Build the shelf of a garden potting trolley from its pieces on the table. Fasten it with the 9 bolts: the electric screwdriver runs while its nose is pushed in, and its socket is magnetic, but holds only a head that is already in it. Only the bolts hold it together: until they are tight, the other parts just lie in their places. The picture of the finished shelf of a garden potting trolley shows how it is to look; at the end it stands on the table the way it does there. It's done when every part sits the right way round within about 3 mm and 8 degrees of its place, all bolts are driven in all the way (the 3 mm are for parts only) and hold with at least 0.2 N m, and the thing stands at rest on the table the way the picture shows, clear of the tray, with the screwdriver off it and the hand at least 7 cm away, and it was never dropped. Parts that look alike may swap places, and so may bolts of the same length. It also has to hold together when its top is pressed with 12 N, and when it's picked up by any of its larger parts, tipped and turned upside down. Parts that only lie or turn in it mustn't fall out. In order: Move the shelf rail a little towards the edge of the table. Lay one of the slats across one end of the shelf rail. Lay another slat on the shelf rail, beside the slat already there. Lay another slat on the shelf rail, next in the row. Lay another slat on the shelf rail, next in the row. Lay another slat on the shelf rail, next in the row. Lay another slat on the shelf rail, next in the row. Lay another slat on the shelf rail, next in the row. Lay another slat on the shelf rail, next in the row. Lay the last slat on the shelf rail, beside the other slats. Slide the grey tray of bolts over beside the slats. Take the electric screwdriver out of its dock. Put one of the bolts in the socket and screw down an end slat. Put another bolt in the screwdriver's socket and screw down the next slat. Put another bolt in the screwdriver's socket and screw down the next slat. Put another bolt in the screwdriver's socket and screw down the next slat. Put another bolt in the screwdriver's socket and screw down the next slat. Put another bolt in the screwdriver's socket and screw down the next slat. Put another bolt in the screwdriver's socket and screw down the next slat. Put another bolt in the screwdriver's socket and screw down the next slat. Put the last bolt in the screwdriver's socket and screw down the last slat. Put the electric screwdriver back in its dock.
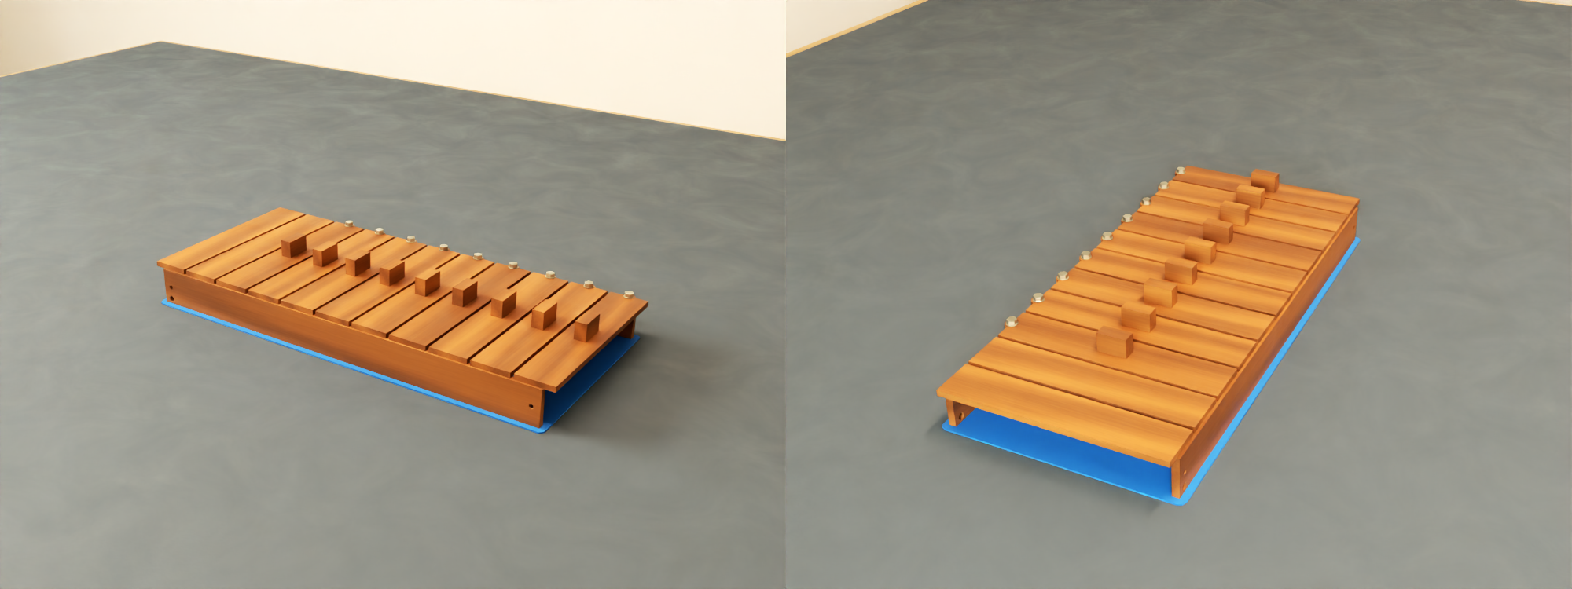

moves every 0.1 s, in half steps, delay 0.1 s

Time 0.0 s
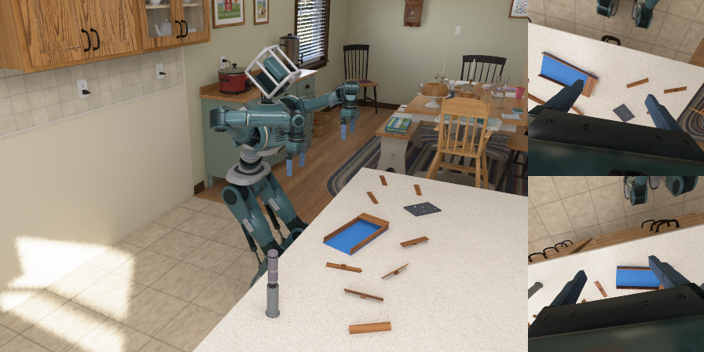C523 R532676679500600501549500587110e457619673 L595658741501600501549499587110e603625812

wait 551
R500510500 L500510500
R500524500e500524500 L500524500e500524500
R500536500e500540500 L500536500e498538500
R500536500e500542502 L500538500e498540498
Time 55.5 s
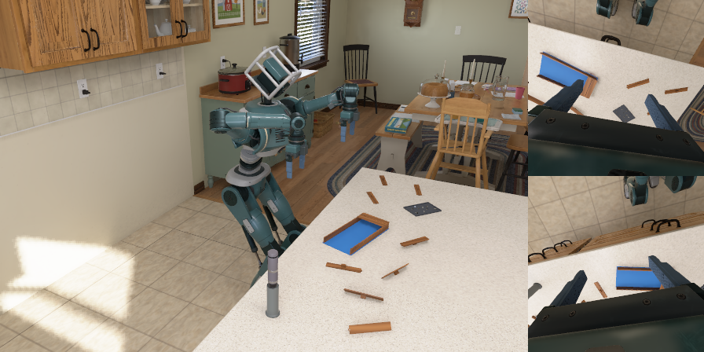C523 R532680679500600500549500587110e457621673 L595662741501600501549499587110e603627812

R500524500 L500524500
hold
hold
R500502500
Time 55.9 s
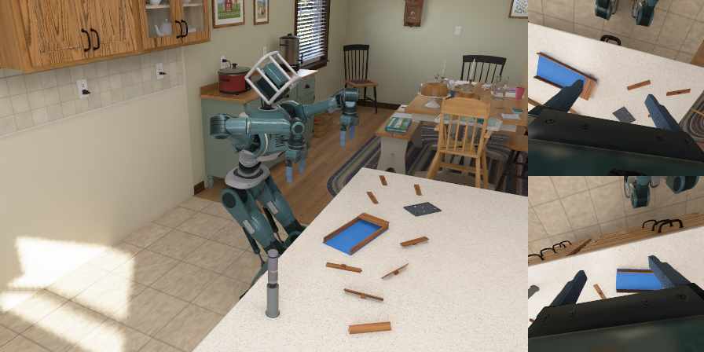C523 R532684679500600500549500587110e457627673 L595665741501600501549499587110e603632813

hold
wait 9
R495500497500502500500
R490500492500506500500
R485502489500508498500
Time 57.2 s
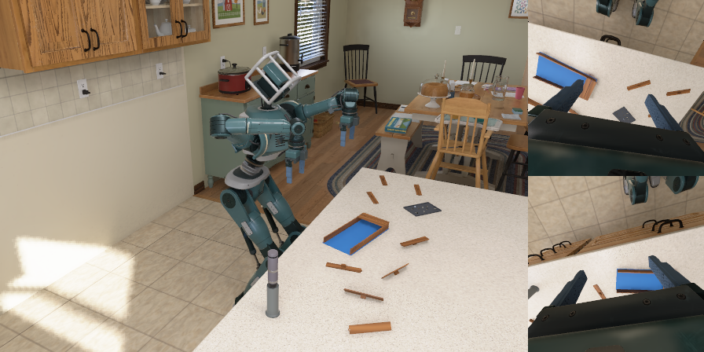C523 R532684678500600501549500587110e456627673 L595666741501600501549499587110e603632813

R483502485500510498500e479514507
R478504482500512498500
R473504481500516500500e471520506 L500500500
R472508482502518500500e470524502
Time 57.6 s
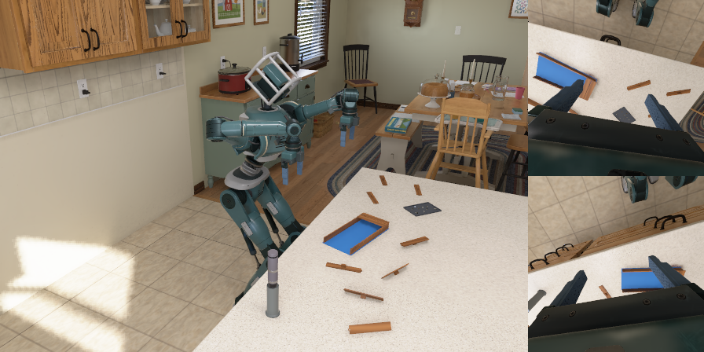C523 R528685675501600500555499583110e452631673 L595666741500600501549499587110e603633812

R470512484504518499500
R472516485503516497500e469540498
R475520489503516497500
R478522492504514499500e479544498
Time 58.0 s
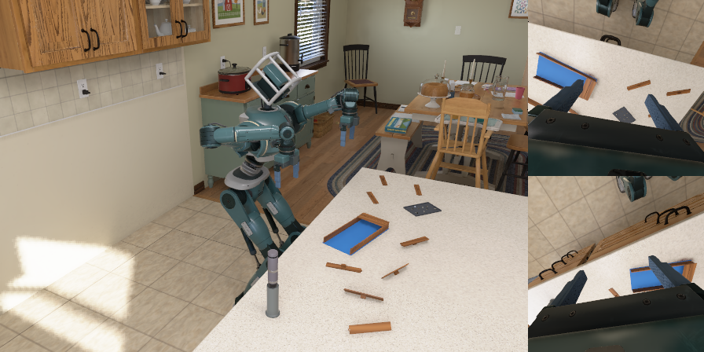C523 R522687672503600503565496576110e445638673 L595666741501600501549499587110e603633812

R483524497504514499500e484552493
R490524500504512499500e492554491
R497524505506508499500e500550490
R502526508504506501500e507552486
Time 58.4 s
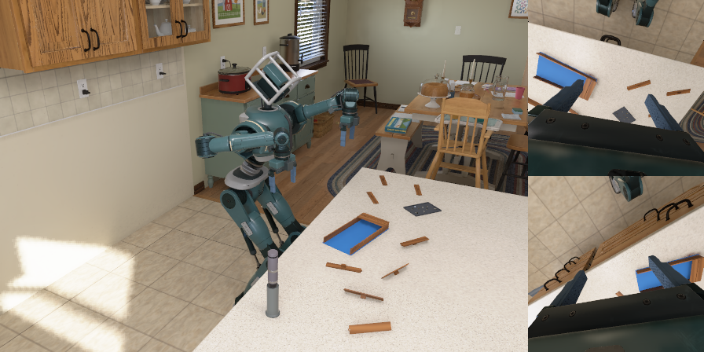C523 R519692671505600505573493568110e442648672 L595666741501600501549499587110e603633812

R510522510502504502500e515546485
R513520512
R517516513500500502500
R519512512498498502500e529536482
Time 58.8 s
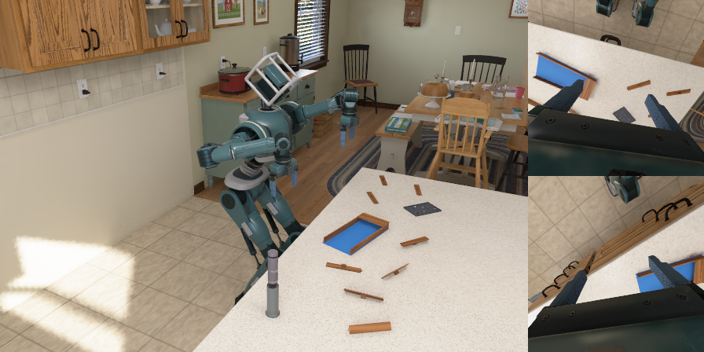C523 R520697673504600507575492566110e444657669 L595666741501600501549499587110e603633812

R521510512497496503500e531528483
R519506512497496503500e530518486
R519504510495496503500e528512488 Le500504500
R516502509
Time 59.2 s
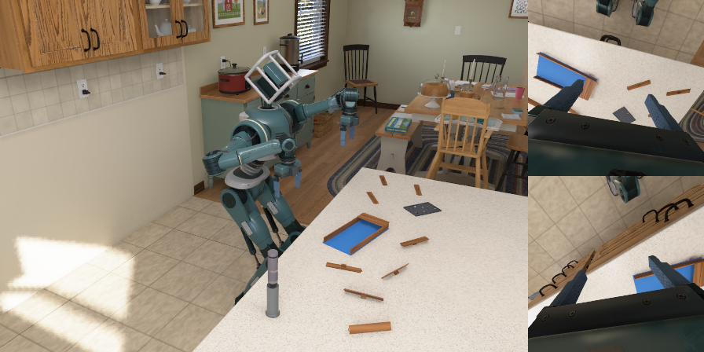C523 R524698675502600506573494568110e450663666 L595665741501600501549499587110e603632813

R516496507492498502500
R513492505492498502500e523496491
R509500504497498503500
R506500501498498502500
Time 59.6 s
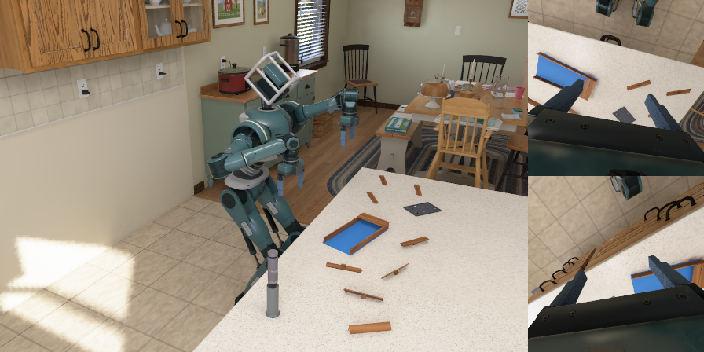C523 R527699677501600501572499569110e455665664 L595666741501600501549499587110e603633812

hold
hold
hold
hold
hold
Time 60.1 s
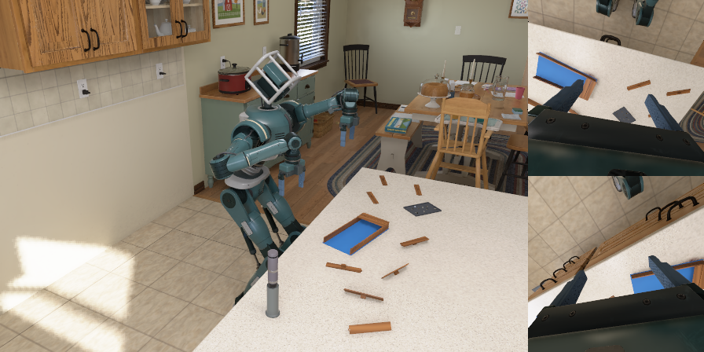C523 R528699677500600501572500570110e457665663 L595666741501600501549499587110e603632813

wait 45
R507502503500504500496
R519508504500512500500
R542518505500528500486
R567530508500546500500
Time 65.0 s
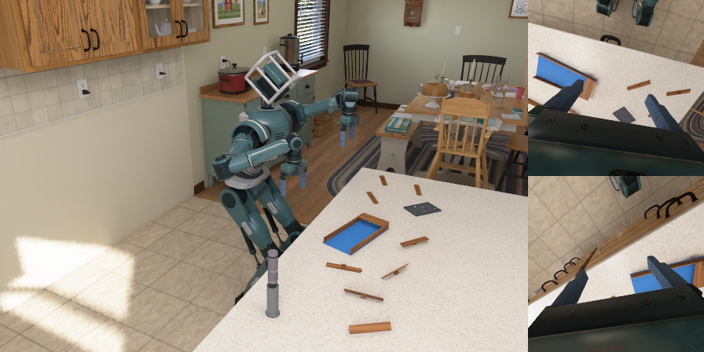C523 R531700678500600501576500565102e459666663 L595666741501600501549499587110e603632813

R584540511500558500483
R593544513500562500500e592532493
R595544513498564498483
R595544513498566498500e589522504
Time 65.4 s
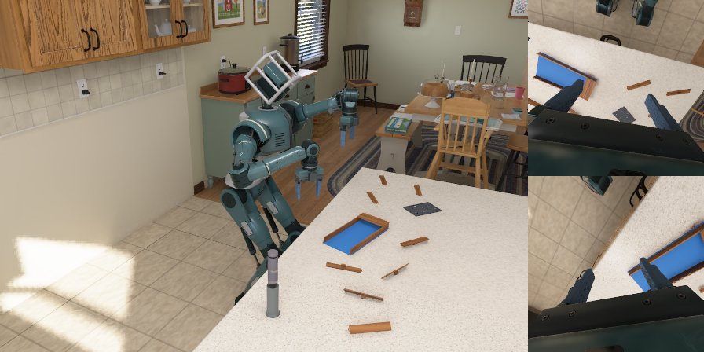C523 R548708680500600501596500529077e476674661 L595666741501600501549499587110e603632813

R595546513500566498482
R595544513500566498500e584508511
R595542514500566498482
R597540516498566498500
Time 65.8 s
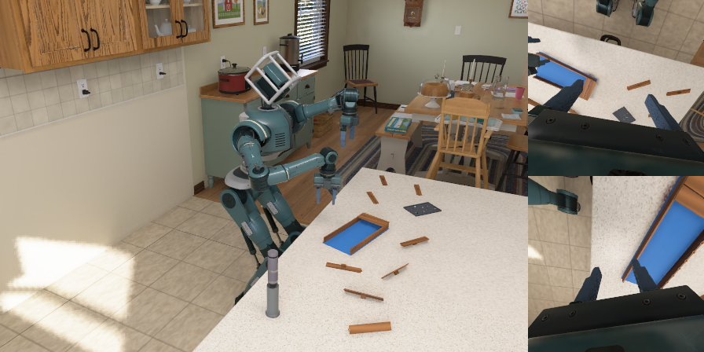C523 R568717683500600500598500482050e495678663 L595666741501600501549499587110e603633812

R596542518500564498483
R591542515500562498500
R574536511500552498492
R553524507500536498500
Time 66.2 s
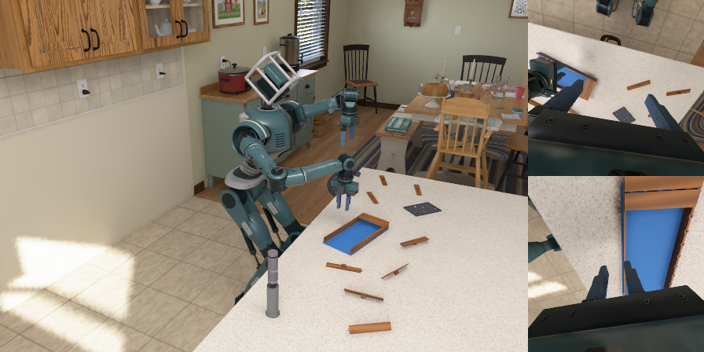C523 R587726687500600500580500440025e513681669 L595666741501600501549499587110e603633812

R532512505500522498500
R515504501
hold
hold
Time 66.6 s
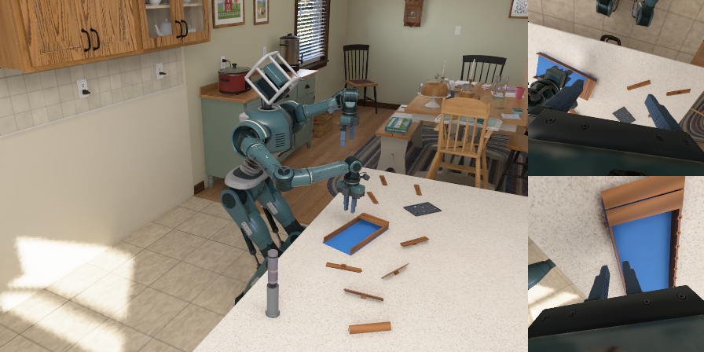C523 R592728688500600500571500430024e519683673 L595666741501600501549499587110e603633812

hold
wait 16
R500506500
R500516500
R502532500
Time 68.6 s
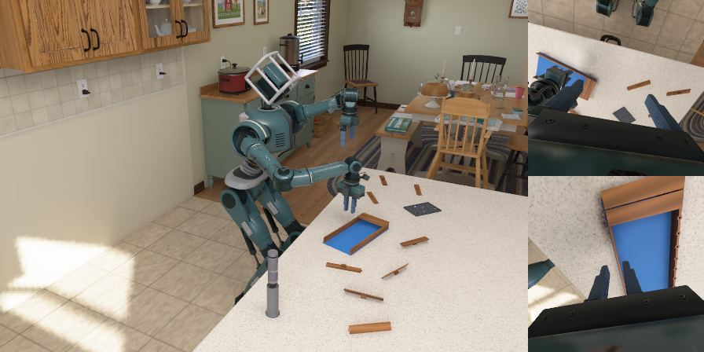C523 R592729688501600500571499430024e519683673 L595666741501600501549499587110e603633812

R502546500
R502552500
R502546500
R502538500
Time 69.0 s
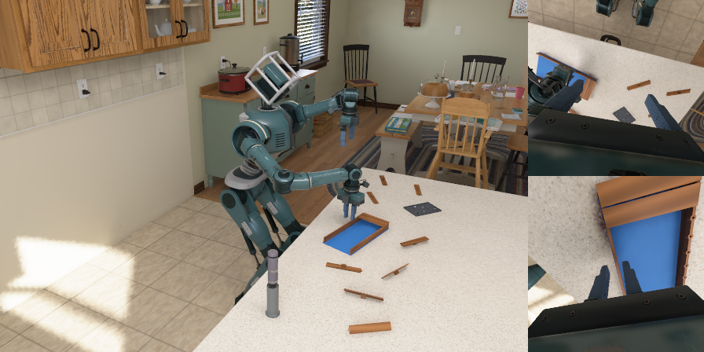C523 R593738687500600500571500430024e519686674 L595666741501600501549499587110e603633812

R502532498
R500526498
R500518500
R500508500
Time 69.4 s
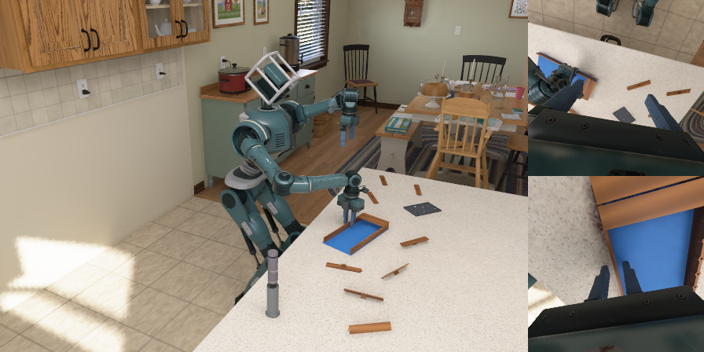C523 R593745687501600500571499430024e519689675 L595666741501600501549499587110e603633812

hold
R500500500500500500476
hold
hold
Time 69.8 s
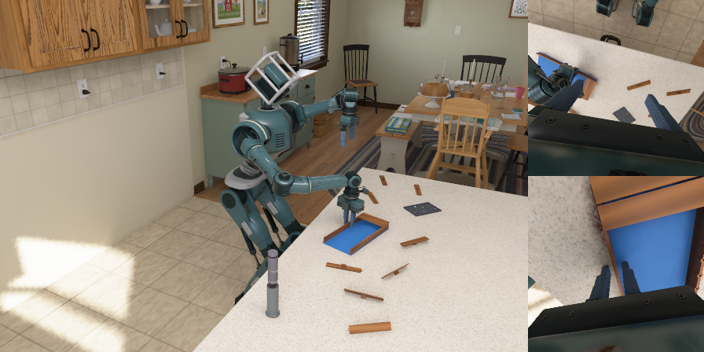C523 R593745687501600500571499430017e519689675 L595666741501600501549499587110e603633812

hold
hold
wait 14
R502494500
R502484498
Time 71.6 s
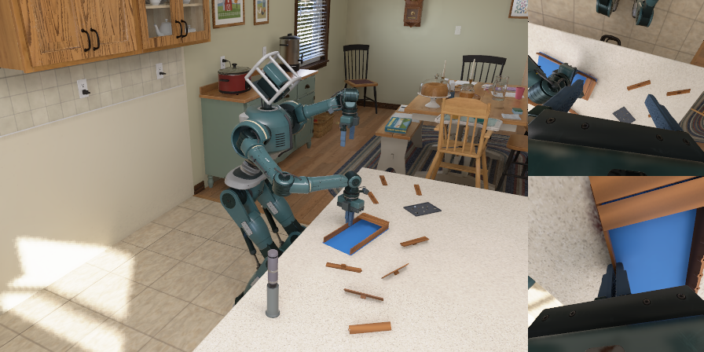C523 R593745687500600500571500430004e519689675 L595666741501600501549499587110e603633812

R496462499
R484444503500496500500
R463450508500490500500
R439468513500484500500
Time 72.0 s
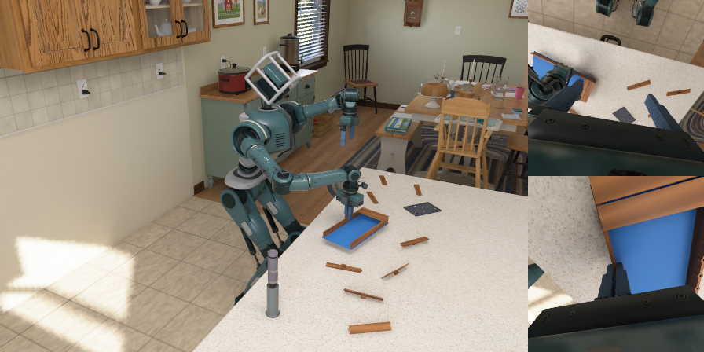C523 R591737688501600500573499431004e518687674 L595666741501600501549499587110e603633812

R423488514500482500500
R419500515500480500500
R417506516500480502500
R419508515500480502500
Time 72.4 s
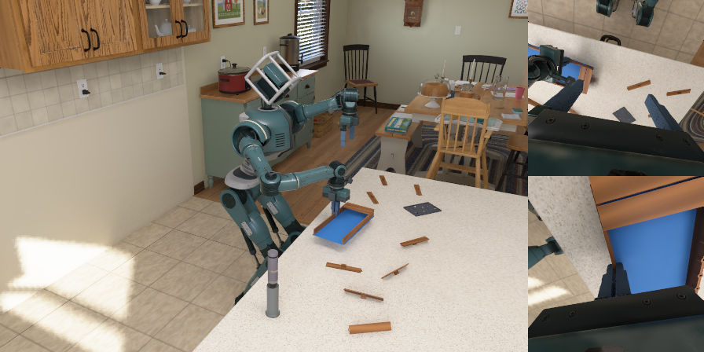C523 R575735690502600499581498442005e505686668 L595666741500600501549499587110e603633812

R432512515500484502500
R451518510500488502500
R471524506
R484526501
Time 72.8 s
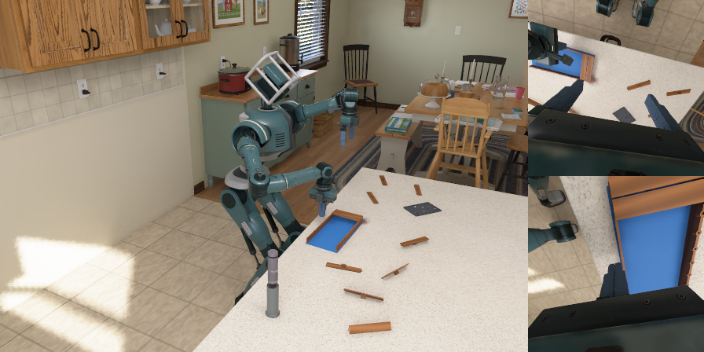C523 R563737693501600499587499451000e494685664 L595666741500600501549499587110e603633812

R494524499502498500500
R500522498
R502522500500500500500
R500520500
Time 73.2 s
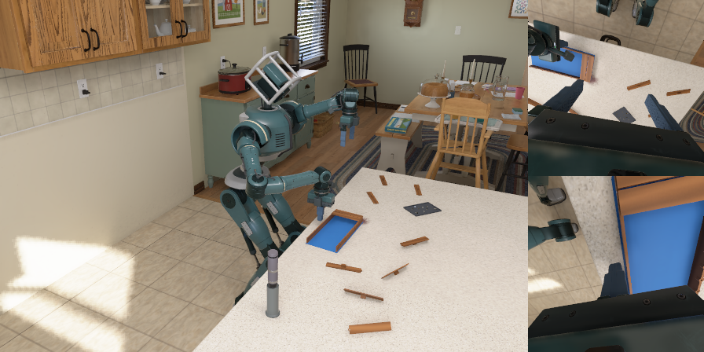C523 R561742692501600500587499452000e491687664 L595666741501600501549499587110e603633812

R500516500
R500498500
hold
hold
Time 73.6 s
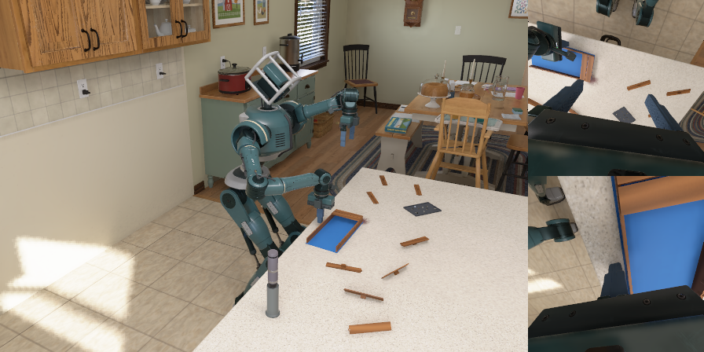C523 R561744692501600500587499451000e491688665 L595666741501600501549499587110e603633812

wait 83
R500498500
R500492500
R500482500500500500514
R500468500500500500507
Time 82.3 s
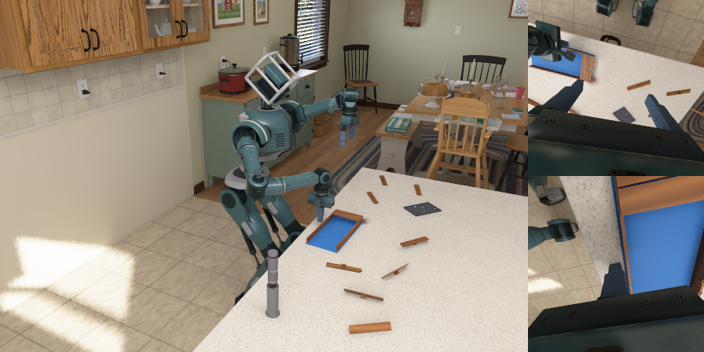C523 R561743693501600500587499451000e492687665 L595666741501600501549499587110e603633812

R500458500500500500519
R500452500
R500454500500500500523
R500466500
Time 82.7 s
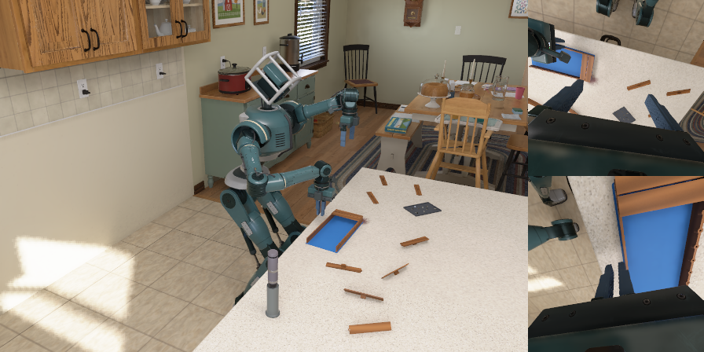C523 R561734693501600500587499451015e492685664 L595666741501600501549499587110e603633812

R500480500
R498492500
hold
R500500500
